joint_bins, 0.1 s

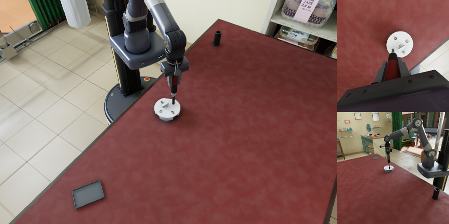R joints 8 34 74 0 71 2, 545 -67 183, 0 0 -100, -17 -98 0, 31. Torso joints 430. Base. Camera 1190 -524 966, -52 34 -78, 55 84 0

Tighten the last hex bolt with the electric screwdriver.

128 128 128 128 128 128 0 128 128 128 128
